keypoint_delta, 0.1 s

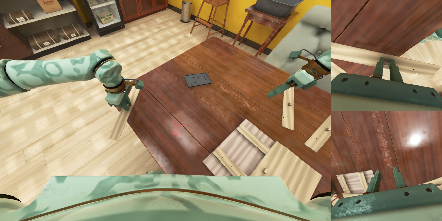R 483 393 318, -34 94 -3, 76 29 58, 34. L -175 423 271, 1 100 0, -21 1 -98, 17. Base. Head 0 60. Camera 500, 0 87 50, 100 0 0

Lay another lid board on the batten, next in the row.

R528503509557520477552504488 L499500500502500506499500492 B500500500
